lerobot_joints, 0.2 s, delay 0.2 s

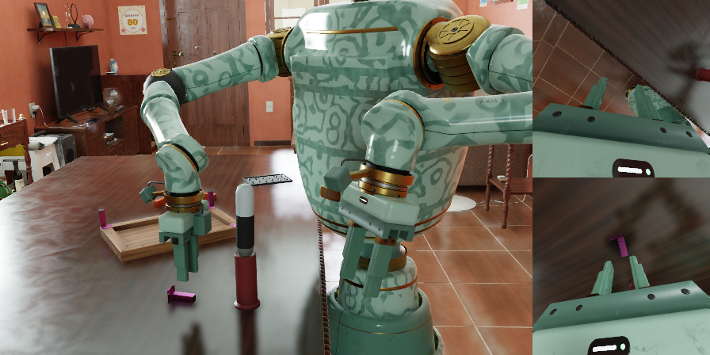R joints 86 13 -104 85 103 -87 -25, 473 -36 67, 1 -2 -100, -81 -58 1, 30. L joints 57 78 -62 129 93 -87 62, 403 329 162, 25 -7 -97, -26 -97 0, 50. Torso joints 320. Base. Camera 893 802 483, -57 -78 -26, -81 59 -3
{"right_j1.pos": 85.7, "right_j2.pos": 13.3, "right_j3.pos": -104.3, "right_j4.pos": 85.2, "right_j5.pos": 103.2, "right_j6.pos": -87.2, "right_j7.pos": -25.3, "right_grip.pos": 27, "left_j1.pos": 57.1, "left_j2.pos": 78.5, "left_j3.pos": -62.0, "left_j4.pos": 129.5, "left_j5.pos": 93.2, "left_j6.pos": -87.3, "left_j7.pos": 61.8, "left_grip.pos": 45, "t1.pos": 319.9, "forward.pos": 0.0, "left.pos": 0.0, "turn_left.pos": 0.0}

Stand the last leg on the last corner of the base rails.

{"right_j1.pos": 80.8, "right_j2.pos": 13.2, "right_j3.pos": -105.1, "right_j4.pos": 81.4, "right_j5.pos": 97.9, "right_j6.pos": -83.5, "right_j7.pos": -28.6, "right_grip.pos": 27, "left_j1.pos": 57.1, "left_j2.pos": 78.5, "left_j3.pos": -62.0, "left_j4.pos": 129.5, "left_j5.pos": 93.2, "left_j6.pos": -87.3, "left_j7.pos": 61.7, "left_grip.pos": 45, "t1.pos": 319.8, "forward.pos": 0.0, "left.pos": 0.0, "turn_left.pos": 0.0}
